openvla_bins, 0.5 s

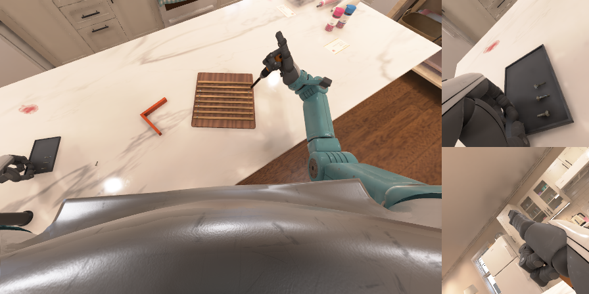R 116 -243 434, -92 28 -28, -27 -96 -8, 0, tips 66 95 79, 22 38 60, 5 35 56. L -704 90 554, 0 37 93, 53 78 -31, 0, tips 18 -37 106, 18 -57 108, 6 -44 72. Base. Head -4 68. Camera 549, 0 -38 -93

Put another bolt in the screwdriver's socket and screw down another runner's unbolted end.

128 128 128 128 128 128 0 128 128 128 128 128 128 128 128 128 126 126 132 128 128 128 0 127 128 128 128 128 128 128 128 129 128 128 128 128 128
